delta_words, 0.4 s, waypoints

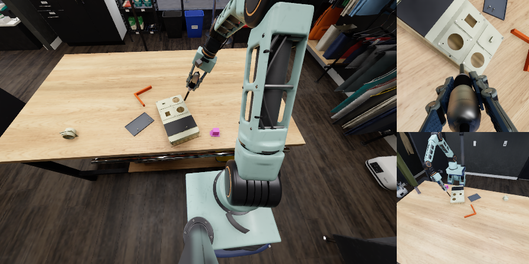R -36 496 583, -43 90 -3, -88 -41 23, 30. Base. Camera 1426, 0 87 50, 100 0 0

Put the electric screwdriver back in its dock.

R right 143 up 20 away 9 cw 4 tipright 7 close 10 B500500500
